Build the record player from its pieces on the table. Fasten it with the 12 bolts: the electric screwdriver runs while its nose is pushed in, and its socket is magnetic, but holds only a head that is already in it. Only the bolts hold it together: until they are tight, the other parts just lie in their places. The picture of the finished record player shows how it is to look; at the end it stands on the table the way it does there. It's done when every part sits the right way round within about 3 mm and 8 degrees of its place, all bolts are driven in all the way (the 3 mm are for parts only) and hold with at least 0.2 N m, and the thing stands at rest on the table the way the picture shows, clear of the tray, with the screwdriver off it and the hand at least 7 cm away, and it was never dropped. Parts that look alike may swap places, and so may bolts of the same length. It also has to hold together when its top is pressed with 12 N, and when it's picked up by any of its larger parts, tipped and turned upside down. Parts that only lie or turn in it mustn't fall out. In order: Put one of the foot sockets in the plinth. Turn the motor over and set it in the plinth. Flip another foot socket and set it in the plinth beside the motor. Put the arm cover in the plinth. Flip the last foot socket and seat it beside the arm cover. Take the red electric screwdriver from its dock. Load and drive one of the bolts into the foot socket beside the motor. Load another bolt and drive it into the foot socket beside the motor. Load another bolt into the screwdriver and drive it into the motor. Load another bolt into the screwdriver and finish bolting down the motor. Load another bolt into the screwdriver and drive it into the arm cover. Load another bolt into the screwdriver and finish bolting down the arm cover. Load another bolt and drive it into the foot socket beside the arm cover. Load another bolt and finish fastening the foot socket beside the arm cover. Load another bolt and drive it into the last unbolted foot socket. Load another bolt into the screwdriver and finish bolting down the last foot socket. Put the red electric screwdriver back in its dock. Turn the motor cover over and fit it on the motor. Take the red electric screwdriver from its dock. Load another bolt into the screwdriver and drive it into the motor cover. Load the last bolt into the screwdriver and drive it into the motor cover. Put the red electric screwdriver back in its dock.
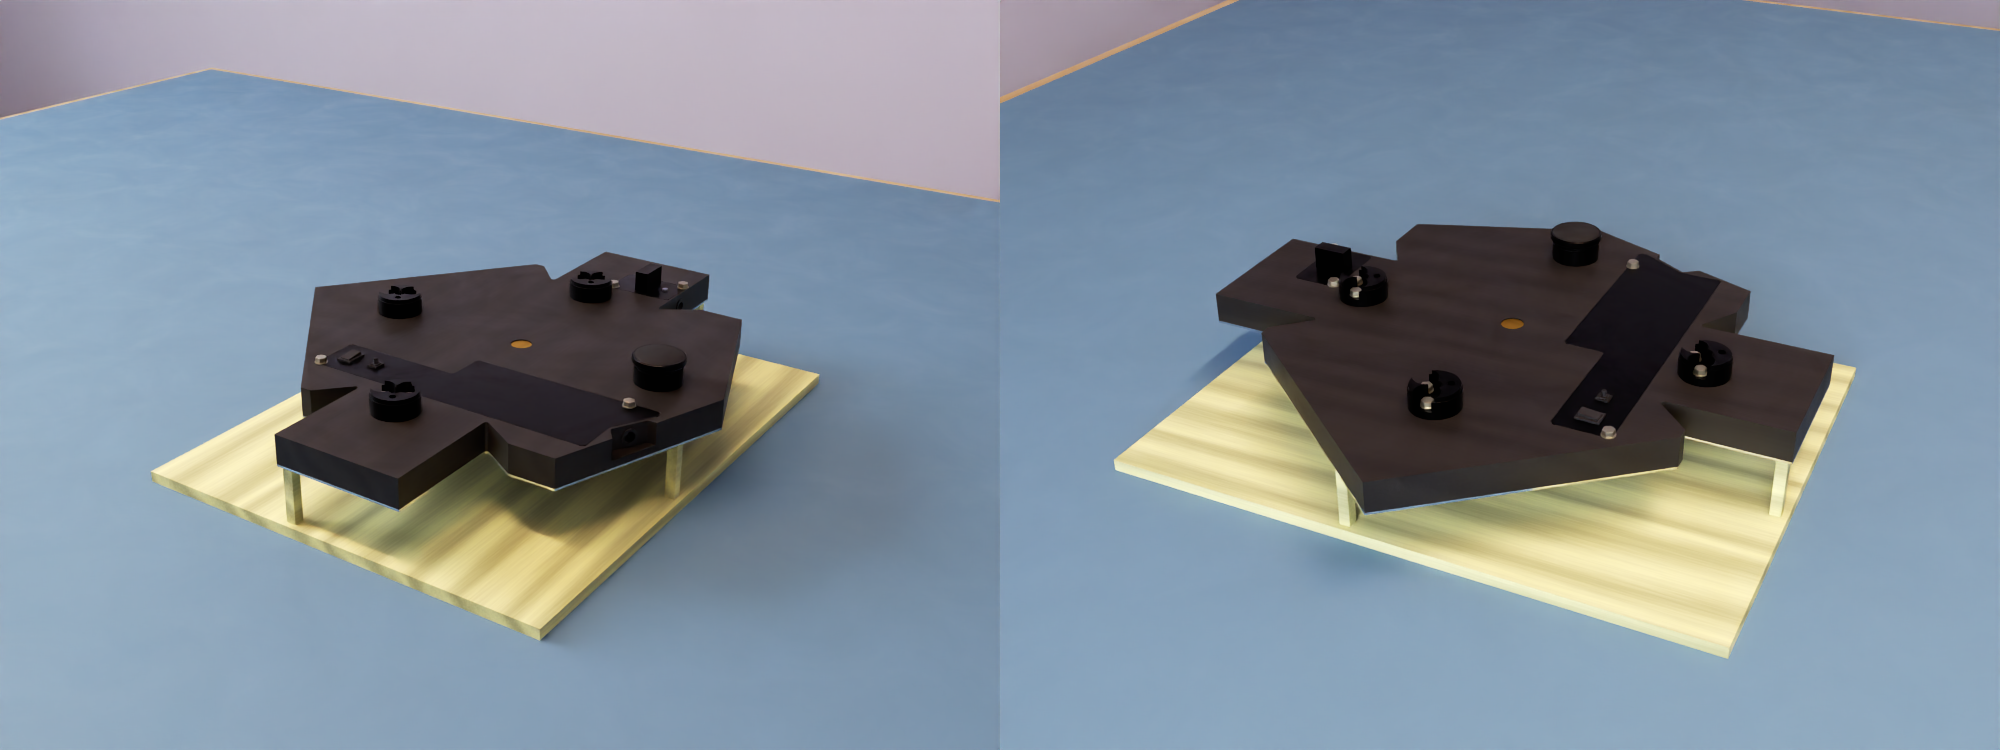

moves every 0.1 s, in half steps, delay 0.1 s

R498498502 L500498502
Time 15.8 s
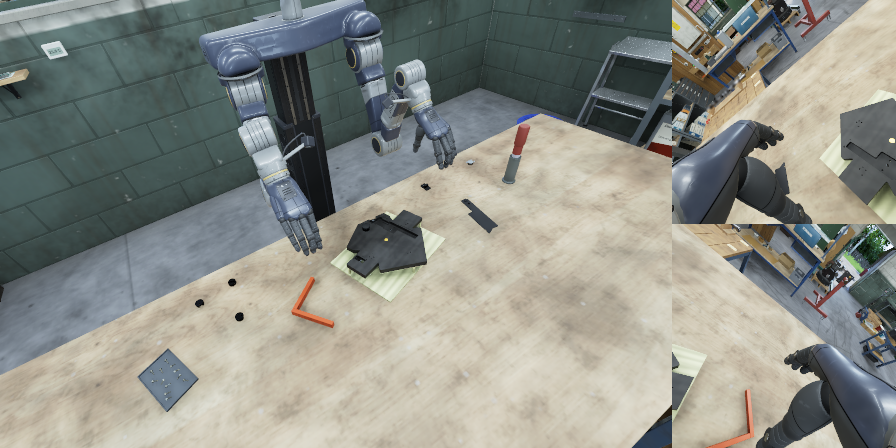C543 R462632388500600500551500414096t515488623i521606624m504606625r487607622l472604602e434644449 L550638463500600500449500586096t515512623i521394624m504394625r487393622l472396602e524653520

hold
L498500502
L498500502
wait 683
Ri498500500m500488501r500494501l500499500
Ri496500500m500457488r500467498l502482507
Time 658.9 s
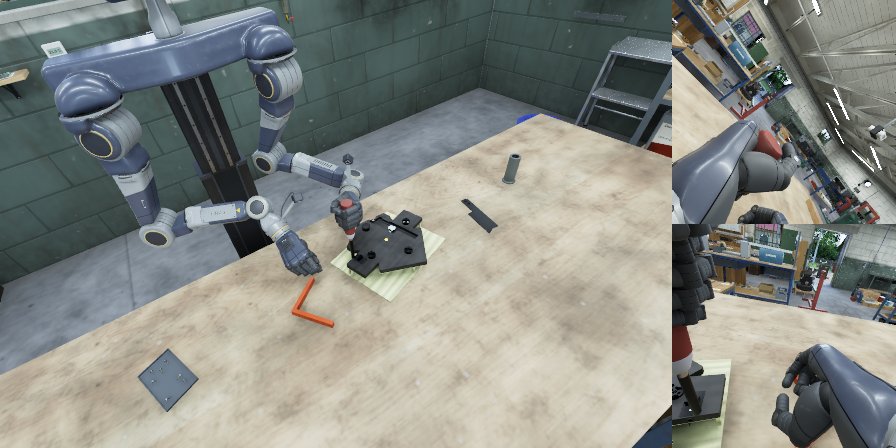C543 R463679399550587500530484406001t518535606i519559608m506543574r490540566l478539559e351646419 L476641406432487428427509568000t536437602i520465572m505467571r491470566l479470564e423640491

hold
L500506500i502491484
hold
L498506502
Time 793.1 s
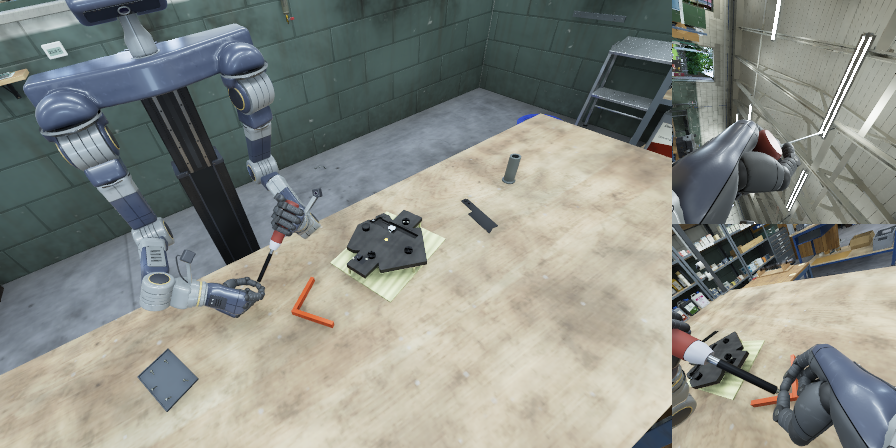C543 R426668378545553571578515439000t518539606i520551608m507545562r490543556l478542551e340655421 L442619402441422480440526576000t536437602i519465572m505466571r491469565l478470563e412652493

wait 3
R501498504
R501496506i500496497
R501496506
Ri501496497
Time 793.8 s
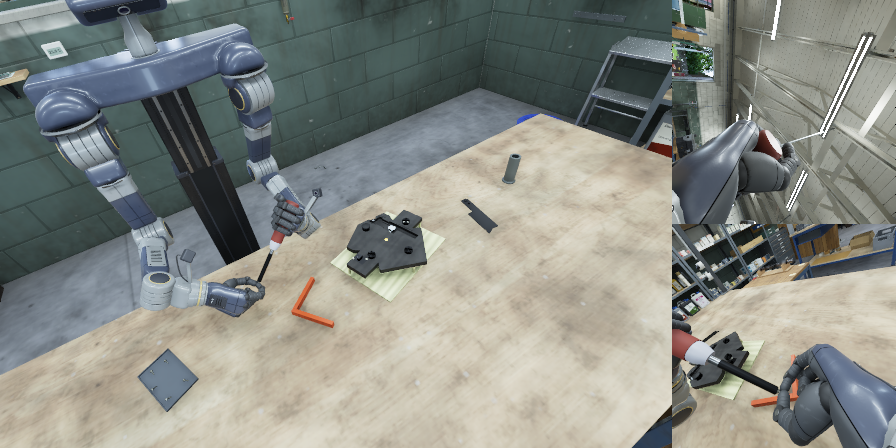C543 R426668379545553571578515439000t518539606i519551608m507545562r490543556l478542551e340655421 L442619402441422480440526576000t536437602i519465572m505466571r491469565l478470563e412652493

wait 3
Li502491485
hold
Lm501488488
Rt501504498
hold
hold
Lm500488488
hold
R496500501
R494502499
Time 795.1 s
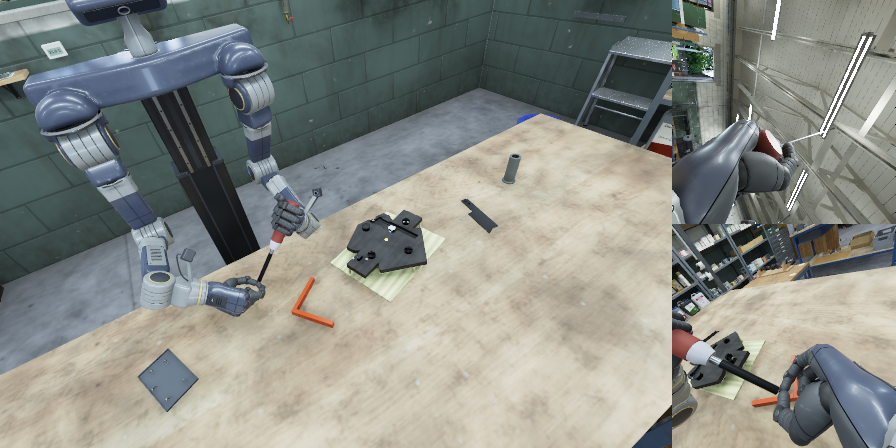C543 R426668379545553571578515439000t518539606i520551608m507545562r490543556l478542551e340655421 L441619402441422480440526576000t536437602i520465572m506466571r491469565l478470563e412652493

R493506497 Lm499488488
R495506497
hold
R498500500
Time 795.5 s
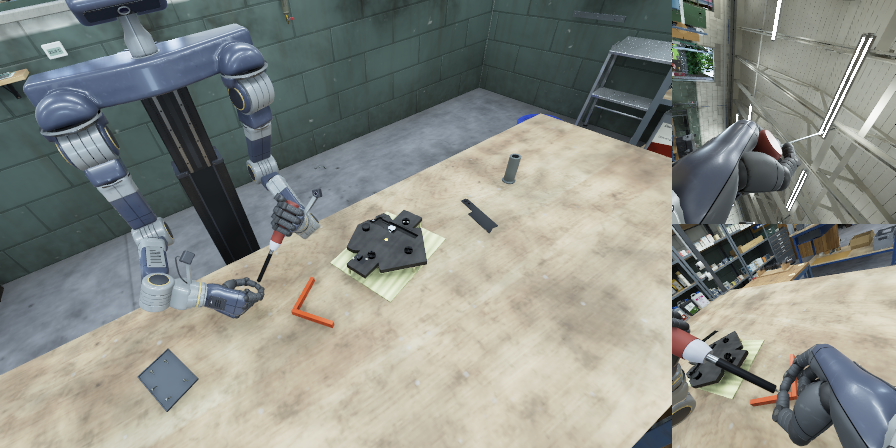C543 R425669378545553571578515439000t518539606i520551608m507545562r490543556l478542551e340655421 L441619402441422480440526576000t536437602i520465572m505466571r491469565l478470563e412652493

R498500500
hold
hold
Rt500505497i500496498 Lr498487488
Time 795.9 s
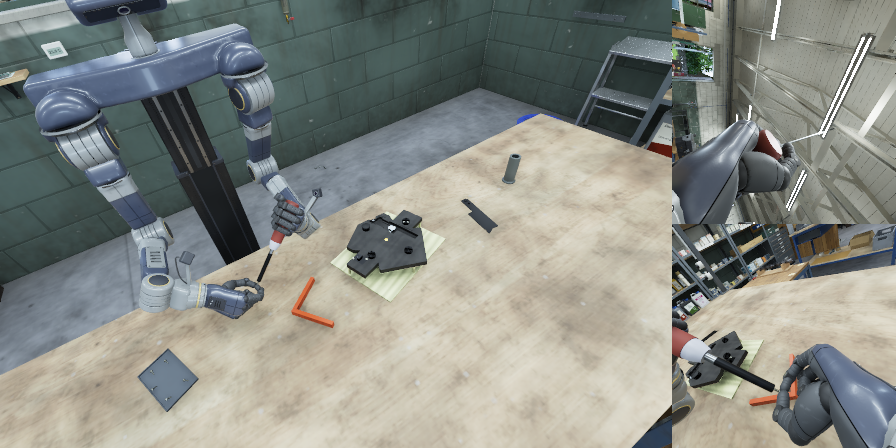C543 R425669378545553571578515439000t518539606i520551607m507545562r490543556l478542551e340655421 L442619402441422480440526576000t536437602i520465572m505466571r491469565l478470563e412652493

hold
hold
hold
Rt501505498
hold
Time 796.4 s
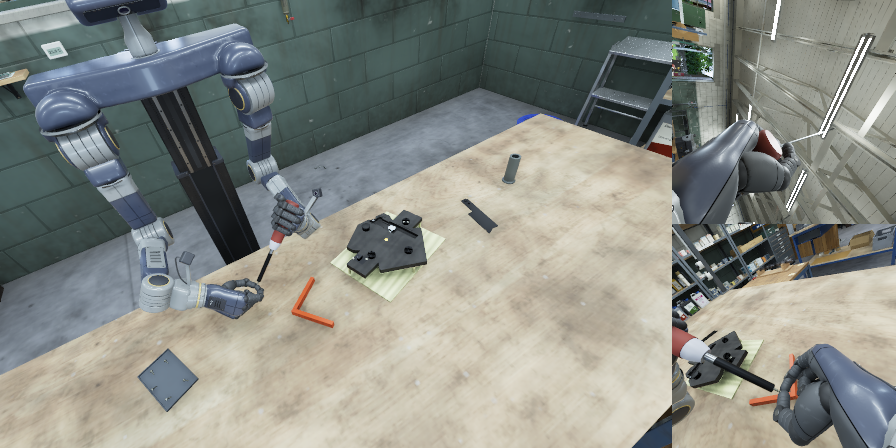C543 R425669378545553571578515439000t518539606i519551607m507545562r490543556l478542551e340655421 L442619402441422480440526576000t536437602i520465572m505466571r491469565l478470563e412652493

hold
Rt501505497 Lm500488488
hold
hold
hold
hold
Lr499487488
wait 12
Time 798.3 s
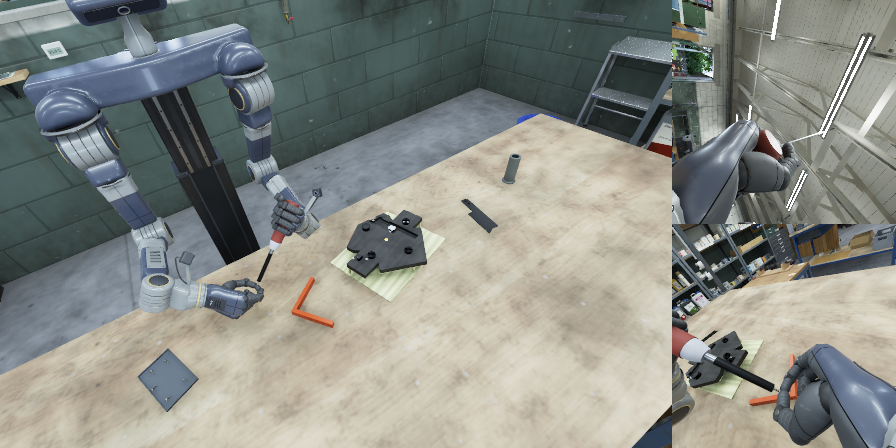C543 R425669378545553571578515439000t518539606i519551607m507545562r490543556l478542551e340655421 L442619402441422480440526576000t536437602i520465572m505466571r491469565l478470563e412652493

hold
Rt501504498i501497499
R498500502t500502499i500499500 Ll500491484
R498502502t500499500i500501500 L499496504
R498502500t500498500i499502500 L499494506
R496502499t500496500i499504500 L501492506
R491500493t500496500i499506500m500500501r500500501l500500501 L503492506
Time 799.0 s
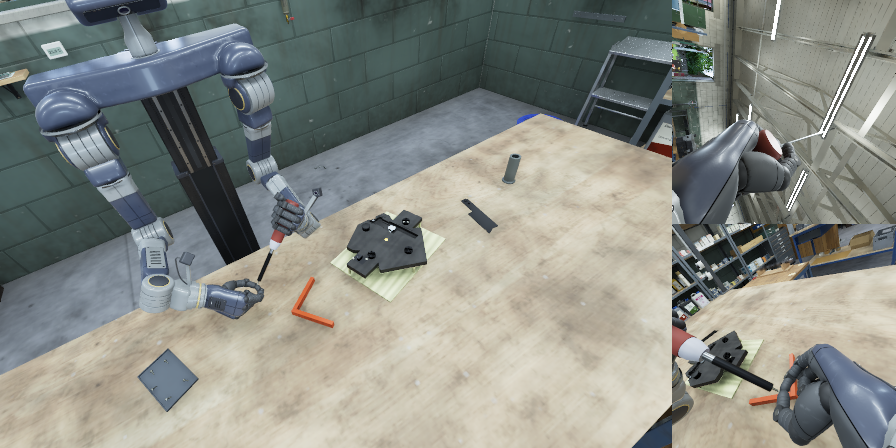C543 R425670378545553571578515439000t518538606i519552608m507545562r490543556l478542551e340655421 L442618403441422480440526576000t536437602i520465572m505466571r491469565l478470563e412652494

R488498488t500498500i499506500m500499505r500500503l500498504 L505492507
R487492482496500503500m500499506r500499504l500499503 L512492510502500498500
R491488479493498505500m500500506r500498507l501498505 L522492511507498495500
R510488488485496506500m500500504r500499504l500500503 L538496511513494490500
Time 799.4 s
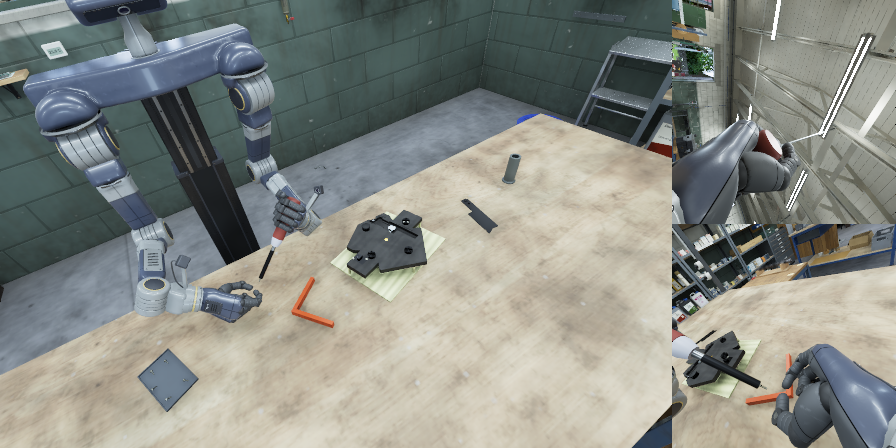C543 R422669374545555570578515439001t518535606i518559608m507544567r490542559l478540554e341655418 L444617404440423478440525576000t536437602i520465572m505466571r491469565l478470563e411652494

R533492503477494509500r500501504l500500503 L552502511520490485500
R560496522470492515500m499500502r500500502l500500502 L570508512527488478500
R580502537464492517500m499500502r500500502 L584514510533486475500
R592508545460492520500 L592518509535484475500m501488488
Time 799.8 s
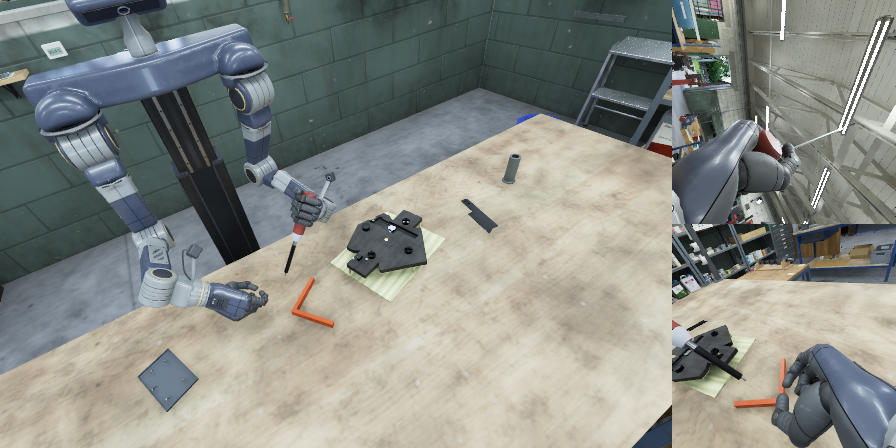C543 R432668375536571561580511441001t518535606i518559608m506544571r490541564l478540558e344654415 L457619405433437461437520575000t536437602i520465572m505466571r491469565l478470563e413653489

R596514545459492520500m500500502r500499501l501500501 L596522508536482472500
R596518548458490518500m500500502 L594520508536482472500
R593518553458490518500r500499501 L588518505536484472500
R591518555458490518500m500500502l500499501 L574520505531486477500m500488488
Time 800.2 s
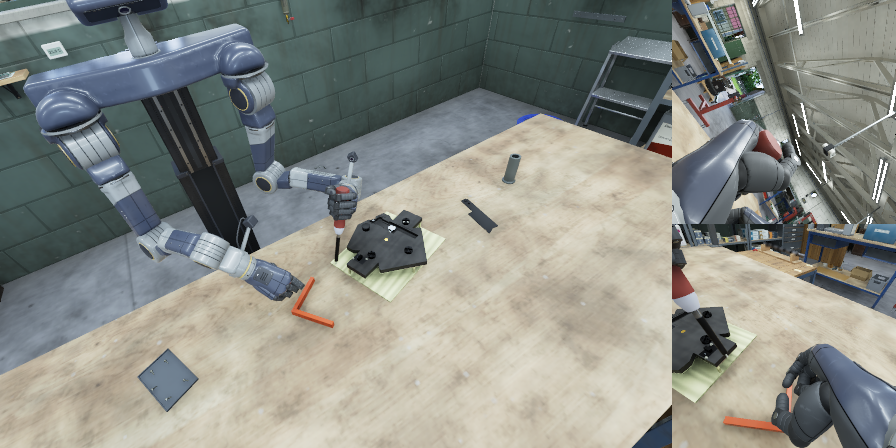C543 R452673385519591538583505445001t518535606i518559608m506544573r490540565l479540559e355651409 L479626406430465438431512571000t536437602i520465572m506466571r491469565l478470563e425655479

R591516553458492518500 L560522507523488480500
R580516551462492518500 L539524504516492486500
R567516545468492515500 L520524501511496492500
R549510531477496509500 L504520499m499488488
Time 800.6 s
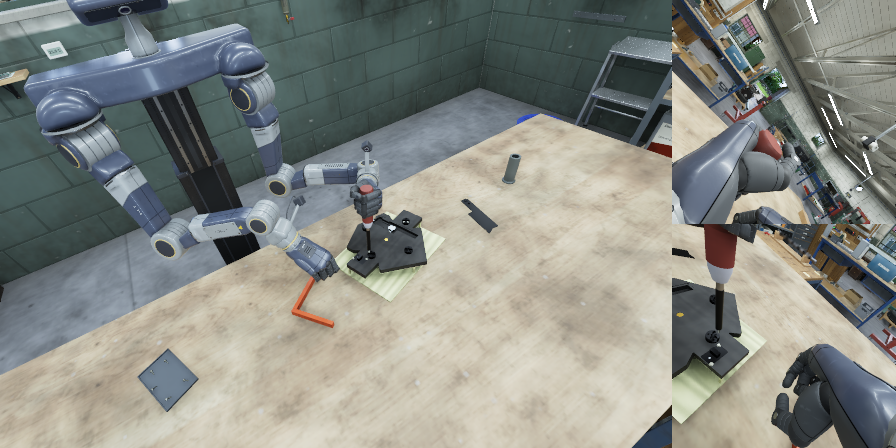C543 R471677395504599510586502450001t518535606i518559608m506544574r490540566l479539560e371644407 L491632407432484429427509568000t536437602i520465572m506466571r491469565l478470563e432655476

R531504518484498504500 L496512501
R514500510492498503500 L494504501502500498500
hold
Li501490485
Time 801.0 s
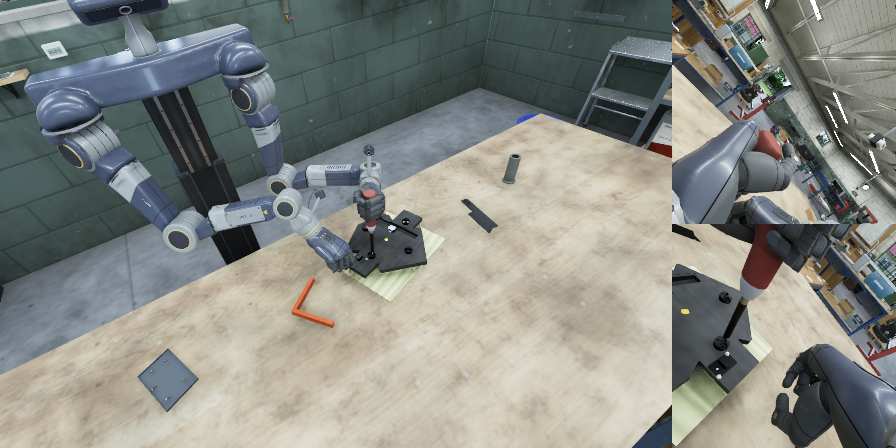C543 R478678398499600500587500451001t518535606i518559608m506544574r490540566l479539560e377641407 L491635407432485428427509568000t536437602i520465572m505466571r491469565l478470563e431655476

R496500501 L498498500502500498500l501490485
hold
L496496501
hold
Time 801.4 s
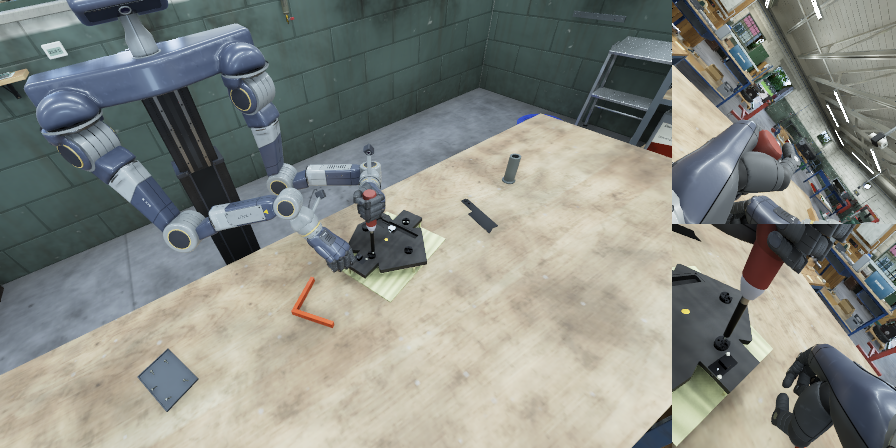C543 R478678398500600500587501451001t518535606i518559608m506544574r490540566l479539560e377641407 L492635407432486428427509568000t536437602i519465572m505466571r491469565l479470563e432655476

hold
hold
hold
Ll500491484
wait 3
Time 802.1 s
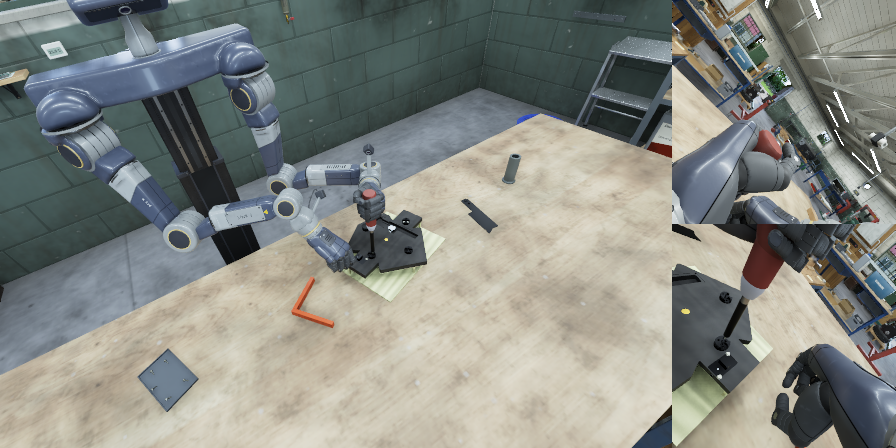C543 R478678398500600500587501451001t518535606i518559608m506544574r490540566l479539560e377641407 L491635407432486428427509568000t536437602i519465572m505466571r491469565l479470563e432655476

hold
hold
hold
Li502491485
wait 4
Lm500488488
hold
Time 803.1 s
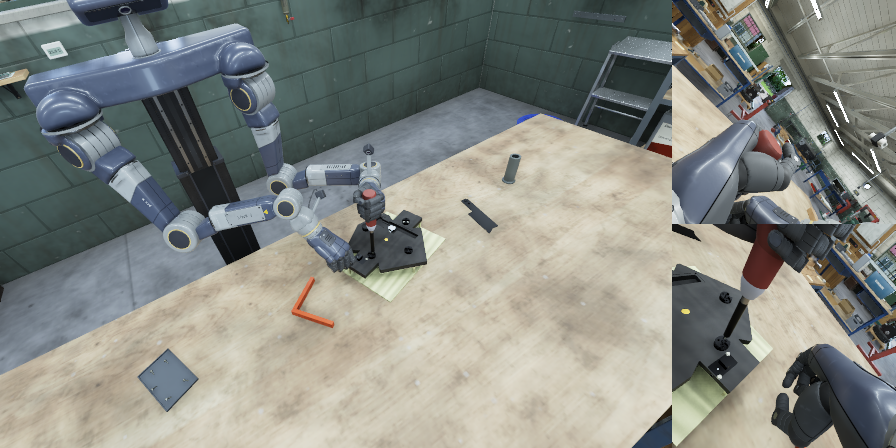C543 R478678398500600500587501451001t518535606i518559608m506544574r490540566l479539560e377641407 L491635407432486428427509568000t536437602i520465572m505466571r491469565l479470563e432655476

hold
hold
Ll500491485
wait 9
L498500500
L498504498
L497506496l500491484
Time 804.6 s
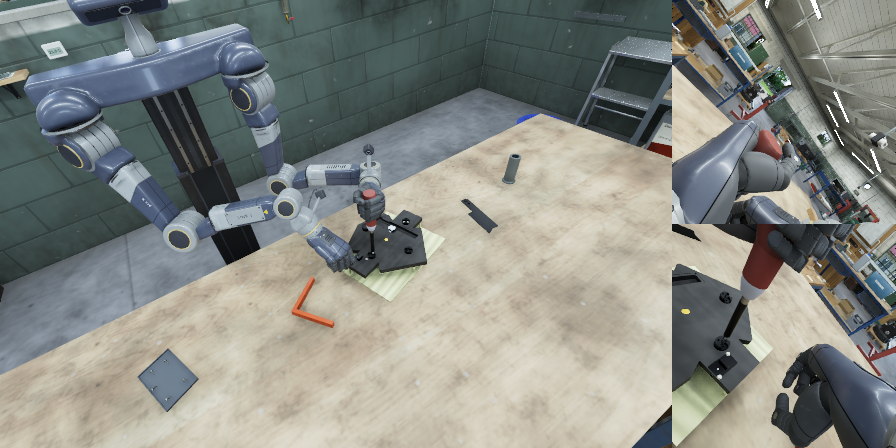C543 R478678398500600500587501451001t518535606i518559608m506544574r490540566l479539560e377641407 L492636407432486428427509568000t536437602i520465572m505466571r491469565l478470563e432655476

L499506496
L500504498
L498504498
hold
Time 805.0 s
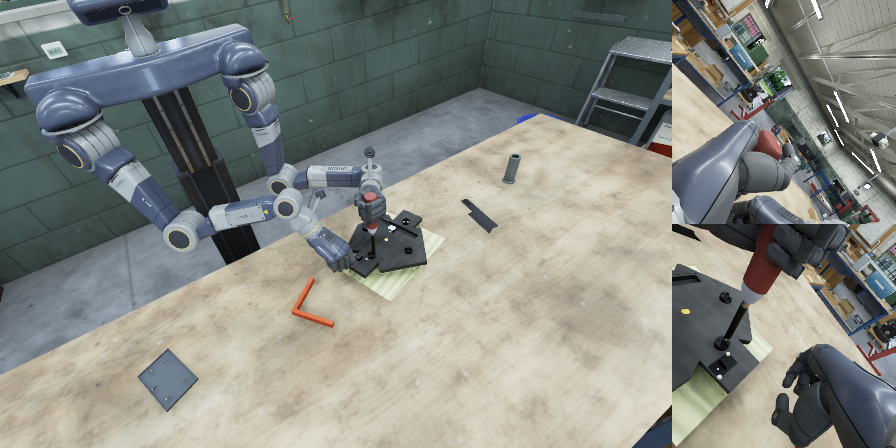C543 R478678398500600500587501451001t518535606i518559608m506544574r490540566l479539560e377641407 L492637406432486428427509568000t536437602i520465572m505466571r491469565l478470563e432655475

hold
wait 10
L494496501
hold
L496496501
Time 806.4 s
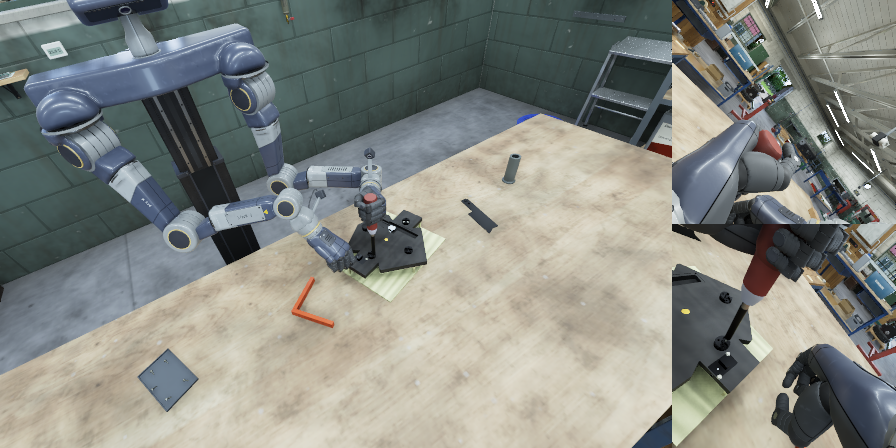C543 R478678398500600500587501451001t518535606i518559608m506544574r490540566l479539560e377641407 L492638406432486428427509568000t536437602i520465572m505466571r491469565l478470563e432655476

hold
hold
hold
Lr498487489
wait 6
L496498501r499487488
L496500503
hold
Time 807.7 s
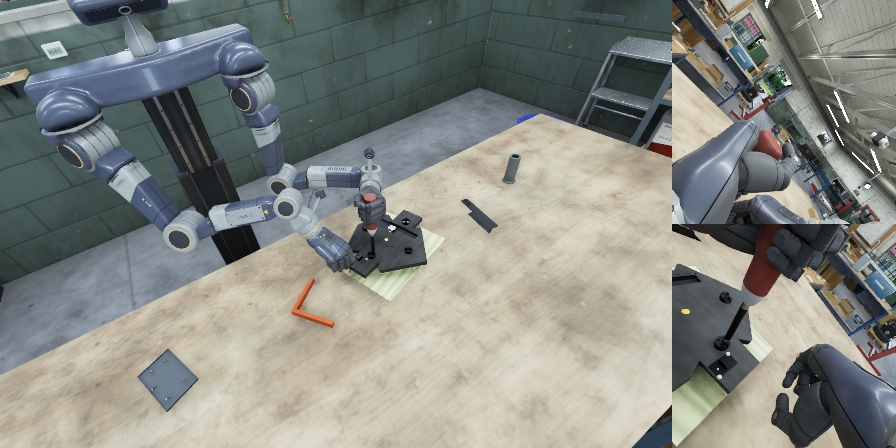C543 R478678398500600500587501451001t518535606i518559608m506544574r490540566l479539560e377641407 L492638406432486428427509568000t536437602i520465572m505466571r491469565l478470563e432655476

L496500501
hold
hold
hold
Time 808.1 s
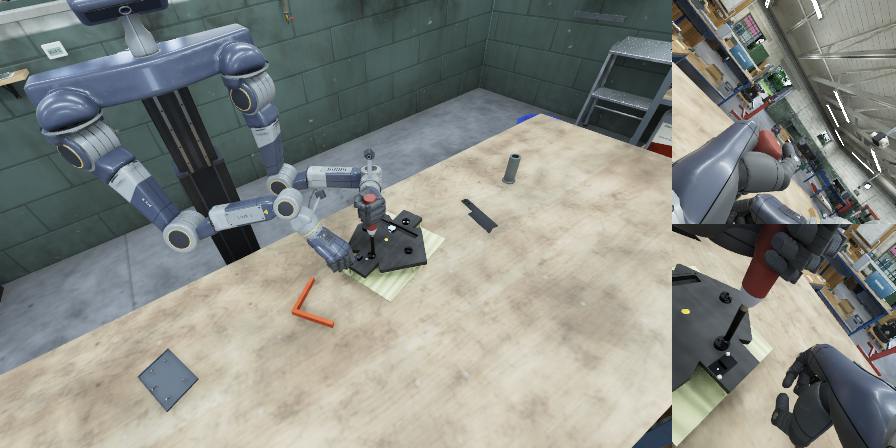C543 R478678398500600500587501451001t518535606i518559608m506544574r490540566l479539560e377641407 L492638406432486428427509568000t536437602i520465572m505466571r491469565l478470563e432655476

hold
hold
hold
hold
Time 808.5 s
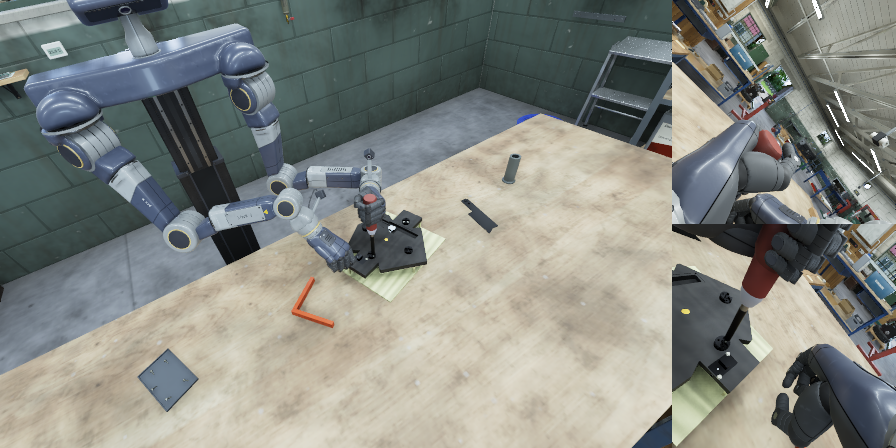C543 R478678398500600500587501451001t518535606i518559608m506544574r490540566l479539560e377641407 L492638406432486428427509568000t536437602i520465572m505466571r491469565l478470563e432655476

hold
hold
hold
hold
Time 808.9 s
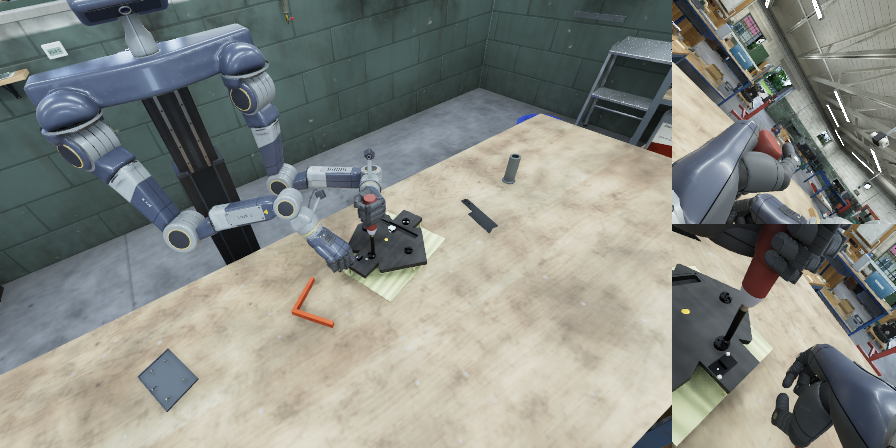C543 R478678398500600500587501451001t518535606i518559608m506544574r490540566l479539560e377641407 L492638406432486428427509568000t536437602i520465572m505466571r491469565l478470563e432655476

L496498503
L496500503
L498502502
L498502500
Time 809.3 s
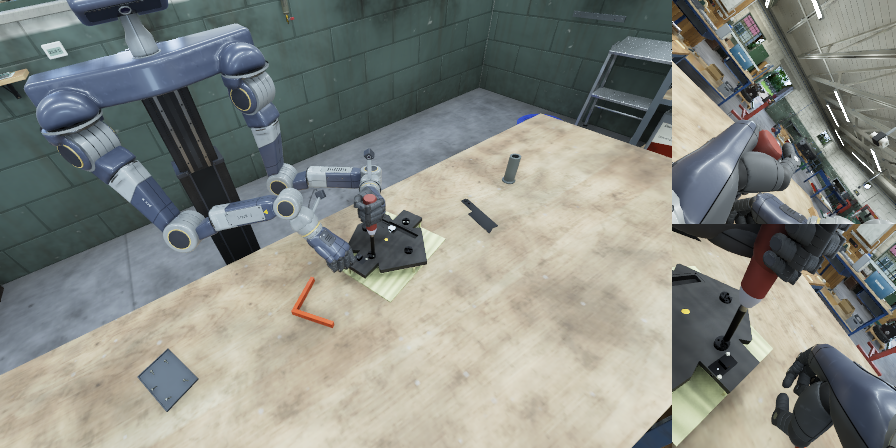C543 R478678398500600500587501451001t518535606i518559608m506544574r490540566l479539560e377641407 L492639406432486428427509568000t536437602i520465572m505466571r491469565l478470563e432655476

L498502500
L498502500500500500500l501491484
L498500498
L498500498
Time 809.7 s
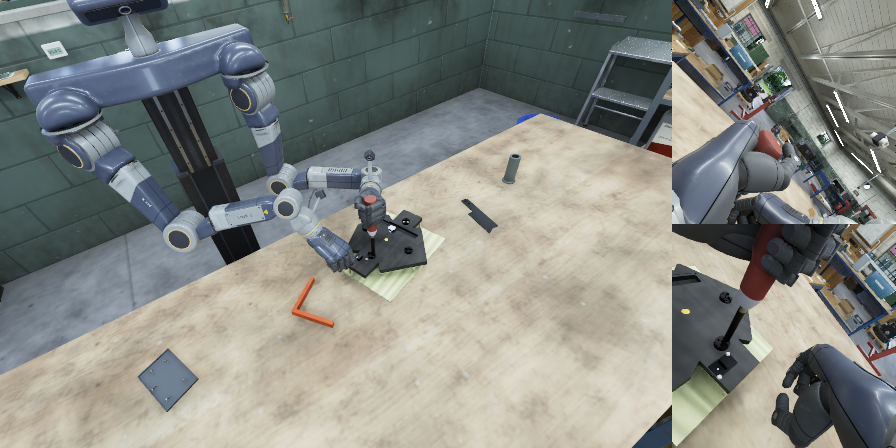C543 R478678398500600500587500451001t518535606i518559608m506544574r490540566l479539560e377641407 L492639406432486428427509568000t536437602i520465572m506466571r491469565l479470563e432655476

hold
L498500502
hold
L496502503
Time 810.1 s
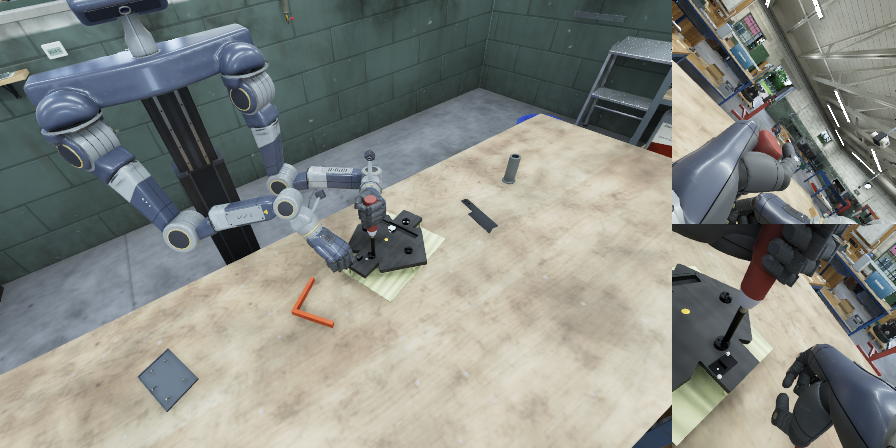C543 R477678398500600500587501451001t518535606i518559608m506544574r490540566l479539560e377641407 L492639406432486428427509568000t536437602i520465572m506466571r491469565l479470563e432655476

L494502503
Ll500491484
L496500499
L498500498
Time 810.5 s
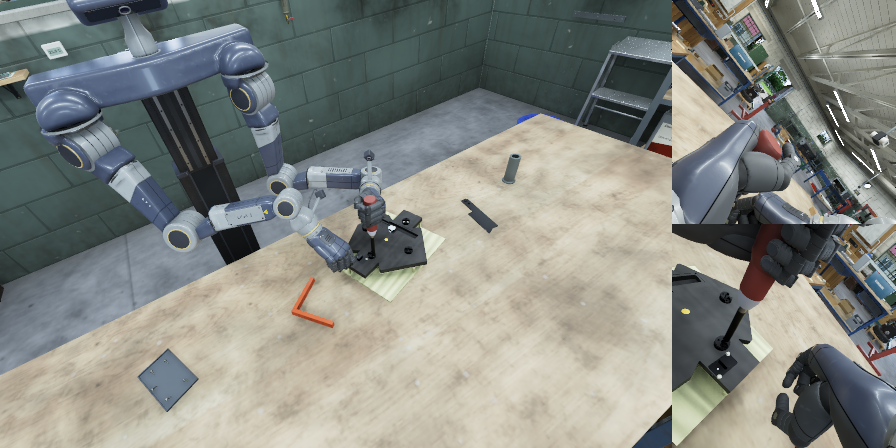C543 R478678398500600500587500451001t518535606i518559608m506544574r490540566l479539560e377641407 L492640406432486428427509568000t536437602i520465572m506466571r491469565l479470563e432655476

hold
L498502502
hold
L498500502
